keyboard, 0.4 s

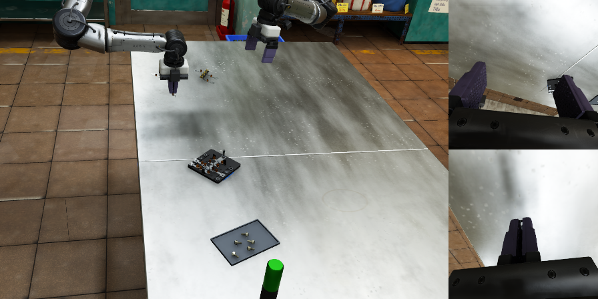R -112 797 1465, -3 99 10, 97 1 23, 3. L 171 631 1448, -13 99 -7, 48 0 -88, 94. Base. Camera 867, 5 58 81, 100 -9 0

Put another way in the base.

R> d34 s48 q16 x3
